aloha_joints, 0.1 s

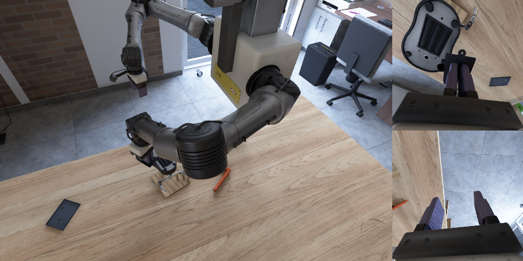R joints 109 55 -120 129 90 -72 59, 400 -241 1019, 0 0 -100, 21 -98 0, 58. L joints 105 28 -123 111 94 -61 22, 468 109 971, 1 0 -100, 84 55 0, 7. Torso joints 369. Base. Camera 521 666 1701, -28 -62 -73, -92 40 2
[1.827, 0.482, -2.143, 1.930, 1.635, -1.069, 0.376, 0.07, 1.911, 0.953, -2.097, 2.248, 1.571, -1.262, 1.035, 0.62, 0.369, 0.000, 0.000, 0.000]

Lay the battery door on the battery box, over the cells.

[1.832, 0.492, -2.171, 2.065, 1.564, -1.047, 0.263, 0.00, 1.917, 0.954, -2.093, 2.248, 1.581, -1.268, 1.031, 0.62, 0.366, 0.000, 0.000, 0.000]
